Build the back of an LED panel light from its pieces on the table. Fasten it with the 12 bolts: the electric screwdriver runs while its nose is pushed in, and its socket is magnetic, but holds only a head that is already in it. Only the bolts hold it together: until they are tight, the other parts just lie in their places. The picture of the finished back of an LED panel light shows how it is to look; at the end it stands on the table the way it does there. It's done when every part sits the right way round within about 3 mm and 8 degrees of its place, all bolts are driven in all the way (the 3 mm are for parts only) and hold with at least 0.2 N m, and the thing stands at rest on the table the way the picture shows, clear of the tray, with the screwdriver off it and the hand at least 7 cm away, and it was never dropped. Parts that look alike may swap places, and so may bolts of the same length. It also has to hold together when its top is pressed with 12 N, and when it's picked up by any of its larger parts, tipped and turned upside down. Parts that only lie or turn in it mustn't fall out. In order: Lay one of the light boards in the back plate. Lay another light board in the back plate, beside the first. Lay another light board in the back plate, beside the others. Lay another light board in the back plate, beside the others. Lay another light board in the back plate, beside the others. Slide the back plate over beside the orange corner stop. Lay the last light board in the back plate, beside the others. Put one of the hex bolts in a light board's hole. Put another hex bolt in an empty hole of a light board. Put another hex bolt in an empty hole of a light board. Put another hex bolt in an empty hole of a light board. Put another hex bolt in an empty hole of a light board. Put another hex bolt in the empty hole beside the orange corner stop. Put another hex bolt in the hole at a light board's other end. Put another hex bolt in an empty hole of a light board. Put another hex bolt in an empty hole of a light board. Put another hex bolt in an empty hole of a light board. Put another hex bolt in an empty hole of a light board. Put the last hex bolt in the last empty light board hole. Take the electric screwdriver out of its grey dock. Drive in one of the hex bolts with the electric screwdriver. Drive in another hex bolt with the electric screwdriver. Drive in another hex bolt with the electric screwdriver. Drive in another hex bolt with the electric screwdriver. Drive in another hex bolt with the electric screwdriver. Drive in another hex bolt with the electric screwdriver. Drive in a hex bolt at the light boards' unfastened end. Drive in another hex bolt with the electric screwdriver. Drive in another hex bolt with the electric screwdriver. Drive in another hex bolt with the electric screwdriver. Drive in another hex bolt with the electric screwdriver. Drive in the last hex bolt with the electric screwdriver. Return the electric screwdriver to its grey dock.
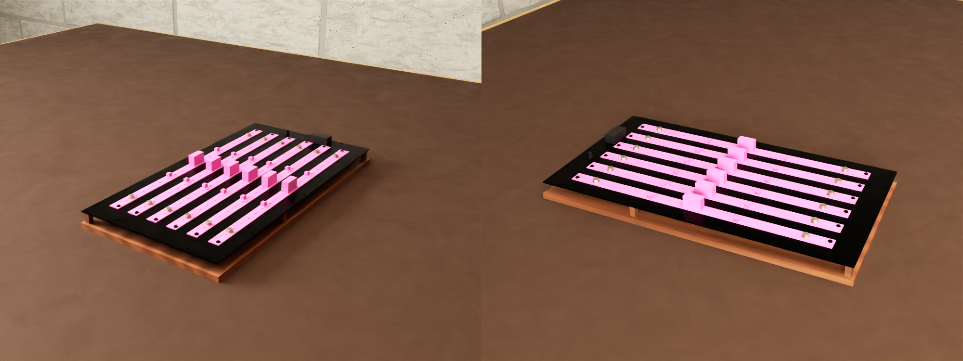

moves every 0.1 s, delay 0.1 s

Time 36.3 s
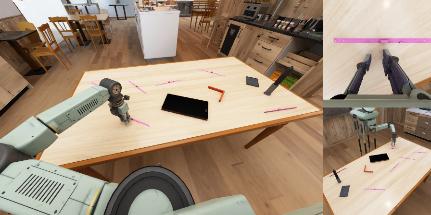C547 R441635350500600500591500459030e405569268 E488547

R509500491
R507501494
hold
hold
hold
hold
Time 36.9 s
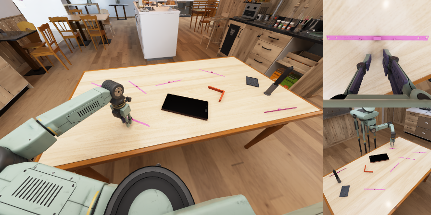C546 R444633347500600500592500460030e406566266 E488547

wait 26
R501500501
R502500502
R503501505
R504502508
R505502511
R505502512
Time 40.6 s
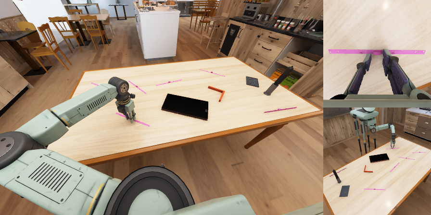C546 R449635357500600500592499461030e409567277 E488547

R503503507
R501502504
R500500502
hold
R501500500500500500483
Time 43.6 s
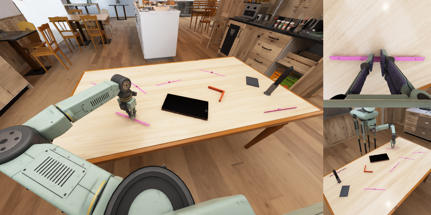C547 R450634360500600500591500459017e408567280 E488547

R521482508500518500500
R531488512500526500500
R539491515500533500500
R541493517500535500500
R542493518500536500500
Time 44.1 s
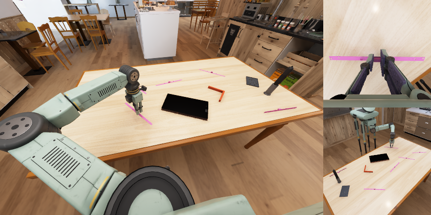C546 R463624364500600500570500428017e414563289 E488547

R541494518500537500500
R541496518501537500500
R540497518501536499500
R541496517500537499500
R539496515500537500500
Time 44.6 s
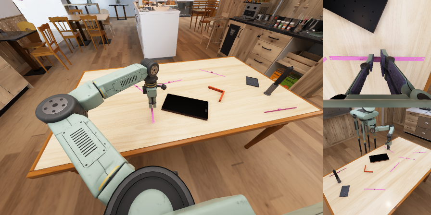C546 R487621375500600499502499400017e428563310 E488547

R538498515501537500500
R538499516501537500500
R540499517500537500500
R540499517500536500500
R539499517501536499500
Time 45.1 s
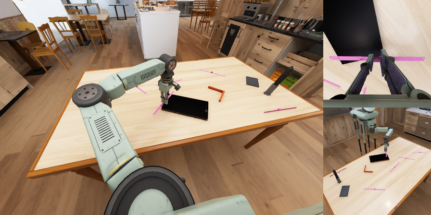C546 R508620384499600499438498422017e445564325 E488547

R540500517501537499500
R539502517501537500500
R539503517501538500500
R537503518501537500500
R536503518501536500500
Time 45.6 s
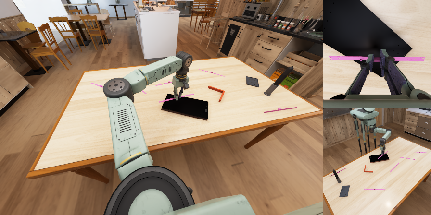C546 R529620394499600499402499480017e465566335 E488547

R533506516501533500500
R527509512501527499500
R518514508500518499500
R510515504500510500500
R504512502501504500500
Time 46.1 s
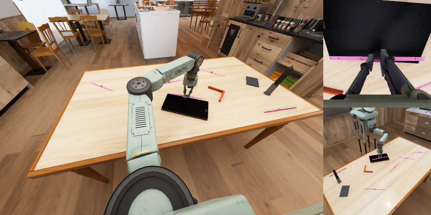C546 R543625400499600499404500528017e478570339 E488547

R501508501
hold
hold
hold
hold
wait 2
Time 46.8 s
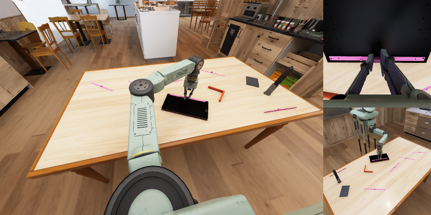C546 R544628401499600500404499529017e478571339 E488547

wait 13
R500500499
R500501499501499500500
R499503499
R499504500
R500504500
R500504500
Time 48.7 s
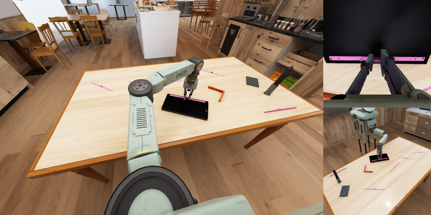C546 R544630400499600501404499529017e477571339 E488547

hold
hold
hold
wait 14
R501500500501500500500
R501501500502501499500
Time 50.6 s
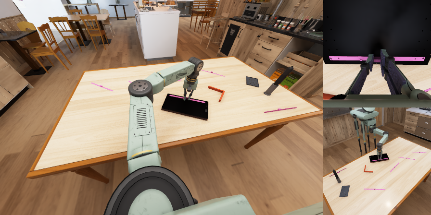C546 R544630400499600501404499529017e477572339 E488547

hold
R500502500
R500502500
R500502500
hold
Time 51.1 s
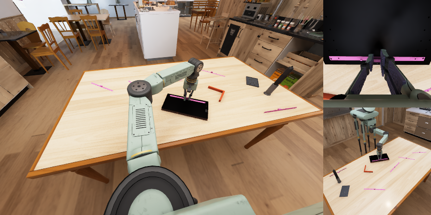C546 R544631400500600503404499529017e476572339 E488547

R500501500500500500515
R500501500500500500511
hold
hold
hold
hold
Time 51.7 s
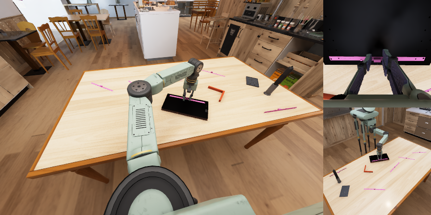C546 R544631400500600503404499529028e476572339 E488547

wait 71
R500497500
R500494500500500500505
R497490500500497500500
R492487501500493500500
R483485502500485500497
R473483503499476500500
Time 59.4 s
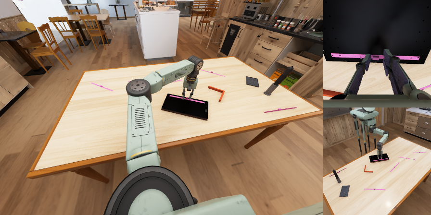C546 R542626401500600503402499522033e474569338 E488547

R466482503499470500500
R463483502499467500500e477494493
R461486501500465500500
R461489501500465500500
R460490502499465500500
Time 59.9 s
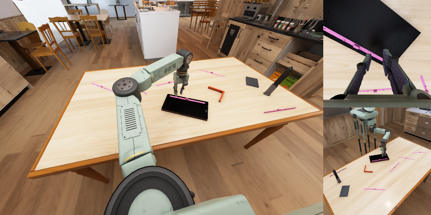C546 R522619401499600502407500464030e461566333 E488547

R460489503499465500500
R460490502499465500500
R460491501499465500500
R461494502500465500500
R462497504500465500500
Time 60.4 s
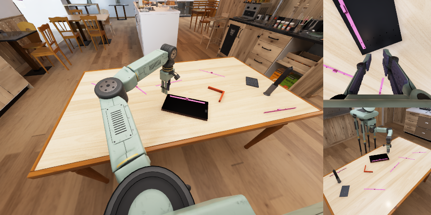C546 R501614402499600500448499414030e450563328 E488547

R462500504500465500500
R462502503500465500500
R461504503500465500500
R462506504500466500500
R461507503500466500500
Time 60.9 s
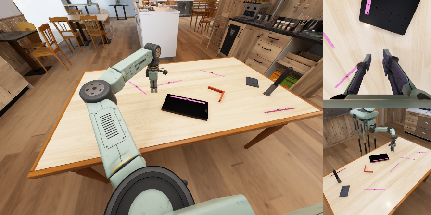C546 R480614404499600500511500401030e442563322 E488547

R459507503500465500500
R460508502500465500500
R460509502500465500500
R463509502500467500500
R465509503501468500500
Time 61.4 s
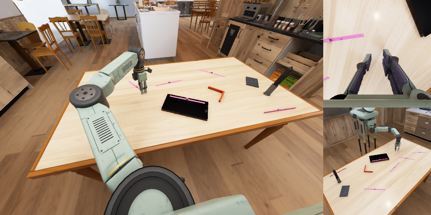C546 R461618405500600499564499423030e437564319 E488547

R473508502501475500500
R481506501500484500500
R490503501500491500500
hold
hold
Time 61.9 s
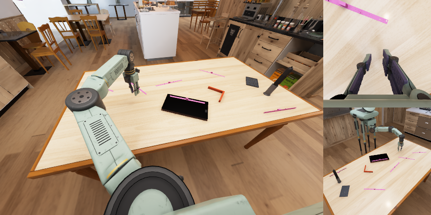C546 R448622406501600500590499456030e434566317 E488547

hold
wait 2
B501501500
B503505500
B507510500
B511516500
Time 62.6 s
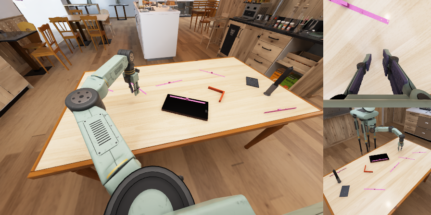C547 R447624407501600500589499455030e431568318 E488547

R499501500 B515521500
B518525500
B521529500
B523533501
B525536501
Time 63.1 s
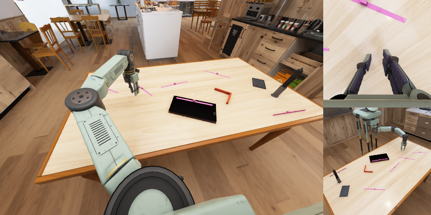C547 R446621405501600500589499455030e430566317 E488547

B528540500
B529541500
B530543500
B530542501
B529542501
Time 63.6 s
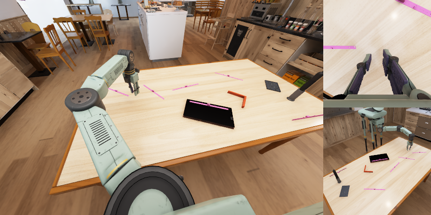C546 R445620407501600500590499456030e429564319 E488547

B529542500
B528540500
B527538500
B525535500
B523533500
